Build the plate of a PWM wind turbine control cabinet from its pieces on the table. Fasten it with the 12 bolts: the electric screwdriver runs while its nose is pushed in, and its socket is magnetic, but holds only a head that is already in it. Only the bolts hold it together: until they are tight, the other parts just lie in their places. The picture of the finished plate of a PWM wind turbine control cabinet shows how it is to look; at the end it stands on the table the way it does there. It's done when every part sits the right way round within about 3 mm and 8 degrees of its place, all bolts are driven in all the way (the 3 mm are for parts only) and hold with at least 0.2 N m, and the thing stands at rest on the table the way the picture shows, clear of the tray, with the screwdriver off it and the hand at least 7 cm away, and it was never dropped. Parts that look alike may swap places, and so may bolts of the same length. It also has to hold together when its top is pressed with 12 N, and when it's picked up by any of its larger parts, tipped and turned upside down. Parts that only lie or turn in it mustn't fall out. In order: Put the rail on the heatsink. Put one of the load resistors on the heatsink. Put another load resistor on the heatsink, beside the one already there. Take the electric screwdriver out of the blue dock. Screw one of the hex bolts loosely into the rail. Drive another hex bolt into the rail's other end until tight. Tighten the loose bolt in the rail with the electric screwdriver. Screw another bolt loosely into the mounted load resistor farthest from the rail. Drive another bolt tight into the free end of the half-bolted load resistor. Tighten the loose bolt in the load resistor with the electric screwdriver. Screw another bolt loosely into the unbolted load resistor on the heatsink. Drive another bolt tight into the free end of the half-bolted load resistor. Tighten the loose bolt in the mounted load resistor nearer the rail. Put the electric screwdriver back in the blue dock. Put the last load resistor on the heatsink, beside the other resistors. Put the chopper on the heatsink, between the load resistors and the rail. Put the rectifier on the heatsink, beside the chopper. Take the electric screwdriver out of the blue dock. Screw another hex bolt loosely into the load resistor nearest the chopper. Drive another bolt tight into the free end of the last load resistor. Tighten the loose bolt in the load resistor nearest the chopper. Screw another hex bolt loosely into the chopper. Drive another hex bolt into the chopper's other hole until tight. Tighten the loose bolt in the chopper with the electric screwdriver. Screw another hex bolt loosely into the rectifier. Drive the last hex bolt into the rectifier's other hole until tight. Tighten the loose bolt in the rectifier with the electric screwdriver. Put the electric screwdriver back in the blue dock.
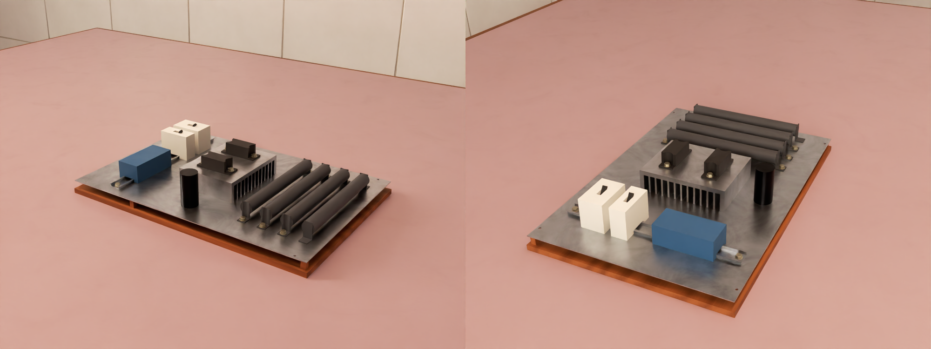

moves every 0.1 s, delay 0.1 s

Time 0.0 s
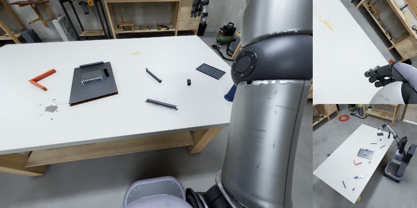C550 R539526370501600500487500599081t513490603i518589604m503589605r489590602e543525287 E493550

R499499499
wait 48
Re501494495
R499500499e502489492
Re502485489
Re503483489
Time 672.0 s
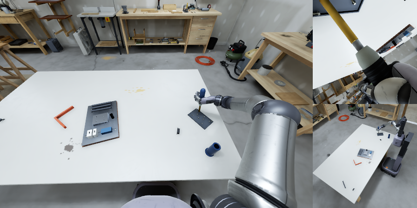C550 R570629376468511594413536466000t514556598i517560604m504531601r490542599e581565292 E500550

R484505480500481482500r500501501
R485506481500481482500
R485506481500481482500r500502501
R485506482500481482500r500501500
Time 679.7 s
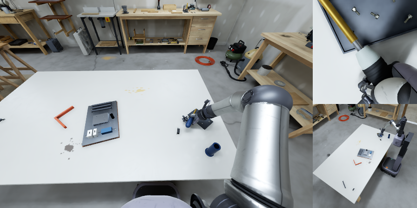C550 R548654350417532546518593469000t514556598i517560604m504531601r490543600e571556295 E500550

R502496501505503508500m500499500
R502497502
hold
hold
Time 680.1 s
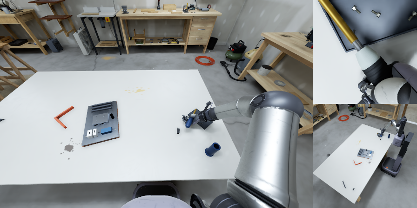C550 R548653351416521551508596474000t514556598i517560604m504531601r490543600e576558293 E500550

hold
hold
Ri500492498
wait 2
Rt502510494m500498499
R499498499
R499497498
R499495497
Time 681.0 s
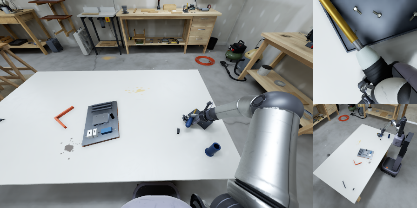C550 R548653351416520551507596474000t514556598i518560604m504531601r490543600e577558292 E500550

R499491495
R499485493
R499481493
R498482494
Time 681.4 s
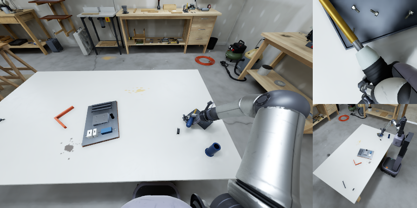C550 R548650350416520551507596474000t514556598i518560604m504531601r490543600e577556291 E500550

R498486495500500499500
R498490497
R499492498499502500500
R500490499497505500500e501492495
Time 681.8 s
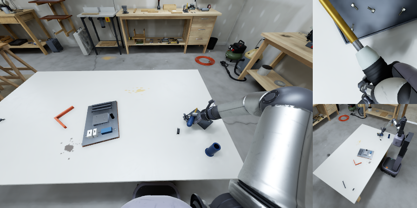C550 R548646349416520551507596474000t514556598i518560604m504531601r490543600e577552290 E500550

R501486499495508501500
R504483501492512502500
R506484503490516504500
R507486505488519505500
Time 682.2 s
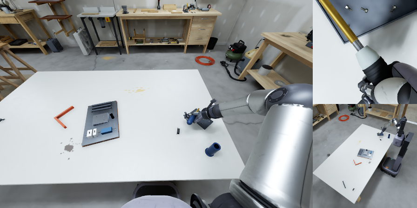C550 R549642349421522558503595468000t514556598i518560604m504531601r490543600e577549288 E500550

R509489507488521505500
R510491507487521506500
R510492507487521506500
R509491507487521506500t503511494
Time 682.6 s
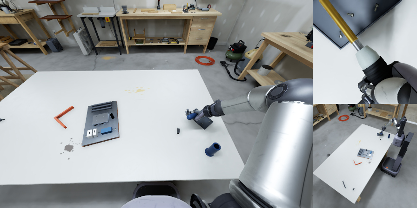C550 R553639352434526571488589456000t514556598i518560604m504531601r490543600e574545288 E500550

R509491507487521506500
R509491507487521506500t503511493
R509491507488521507500t503513492r500501501
R510491507489521508500
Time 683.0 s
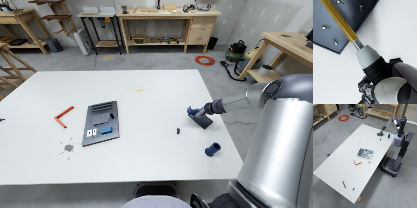C550 R556637355450533580471581449000t515555599i518560604m504531601r490543600e571543288 E500550

R510491507490521509500t502511493
R510491507491521510500r500499499
R510492507492521511500r500498499
R510492507493521512500t502510494
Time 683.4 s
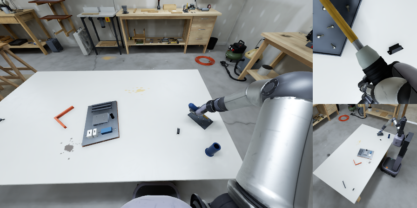C550 R560635357466537586451571450000t515556598i518560604m504531601r490544600e569542288 E500550

R510492508494521513500r499500500
R510491508494521513500
R509491508494521513500e509500495
R509491507494521513500t502511493
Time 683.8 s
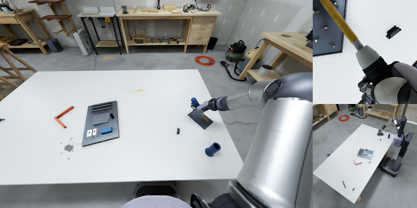C550 R564633360481540590431560459000t514556598i518560604m504531601r489544600e571542288 E500550

R509491507494521513500
R510492507494521513500
R509492507495520512500r501499500
R508493506496517510500t501510494
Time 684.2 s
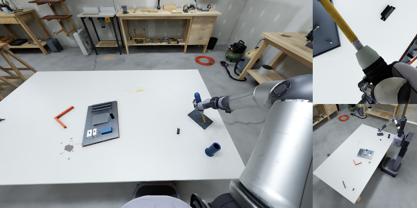C550 R568631363496544590415546474000t514556598i518560604m504531601r489544600e573542286 E500550

R506494504497513507500
R503496502498508505500
R501497501
R500498500499502501500
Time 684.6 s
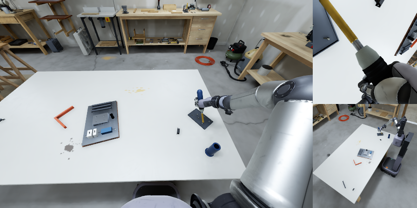C550 R570630364505546588409538485000t514556598i518560604m504531601r490543600e574542285 E500550

hold
hold
hold
hold
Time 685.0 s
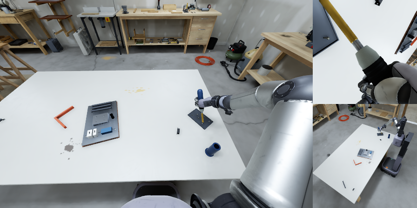C550 R571630365505547588409538486000t514556598i518560604m504531601r490543600e574542286 E500550

hold
hold
hold
hold
hold
Rt502511493
hold
hold
Rt502510494
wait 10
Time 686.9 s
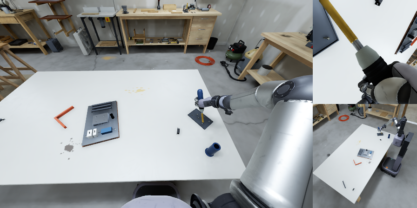C550 R571630365505547588409538486000t514556598i518560604m504531601r490543600e574542286 E500550

hold
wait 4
B500502500
B500507500
B500514500
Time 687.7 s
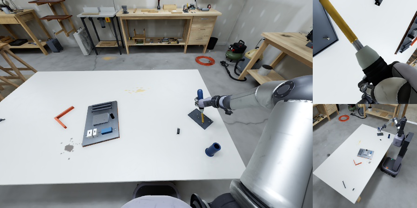C550 R570630365505547588408538486000t514556598i518560604m504531601r490543600e574542286 E500550

B499523500
B499531500
B499539500
B499546500
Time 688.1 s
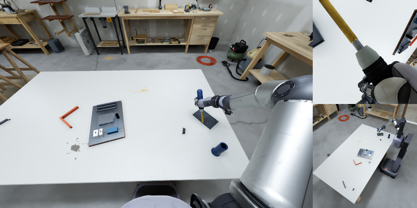C550 R570630365505547588409538485000t514556598i518560604m504531601r490543600e575542286 E500550

B499552500
B499556499
B499561499
B499565500
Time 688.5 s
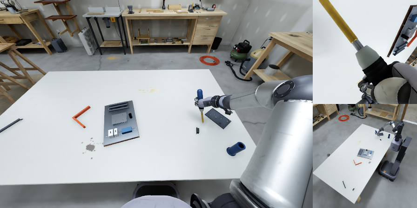C550 R570630365505547588409538485000t514556598i518560604m504531601r490543600e577542286 E500550

B499568500
B498570500
B498571500
B498570500
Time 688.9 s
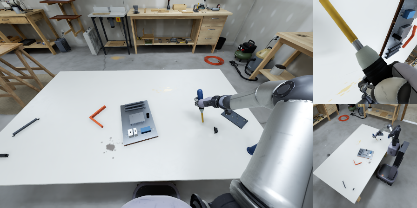C550 R570630365505547588409538485000t514556598i518560604m504531601r490543600e578542285 E500550

B499569499
Ri499493499 B499567499
B499564500
R499498499 B498560500
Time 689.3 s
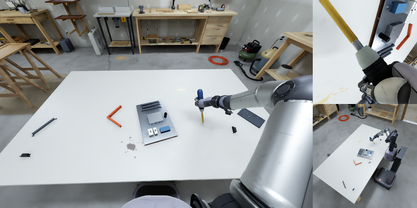C550 R571630365506547588409538486000t514556598i518561604m504531601r490543600e578542286 E500550

Ri500492499 B499556500
B499550500
B499543500
Rt501511493 B499536500
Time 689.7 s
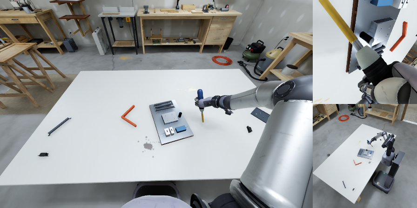C550 R571630365506547588409538486000t514556598i518560605m504531601r490543600e577542286 E500550

B500529499
B500521499
Rt501510494 B500512500
hold
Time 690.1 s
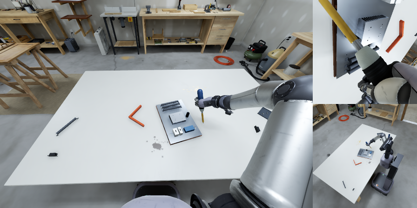C550 R571630365506547588409538486000t514556598i518561605m504531601r490543600e575542285 E500550

hold
hold
hold
hold
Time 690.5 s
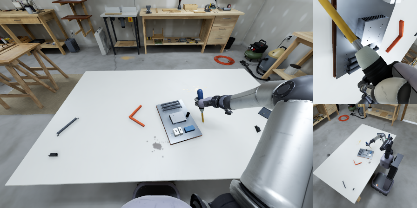C550 R571630365505547588409538486000t514555598i518560605m504531601r490543600e573542286 E500550

hold
hold
hold
hold
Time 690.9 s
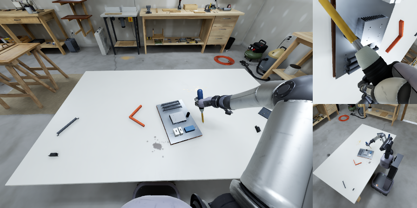C550 R571630365505547588409538486000t514555598i518560605m504531601r490543600e574542286 E500550

hold
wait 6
R497498499t502511493
R492495500501500501500
R485492501
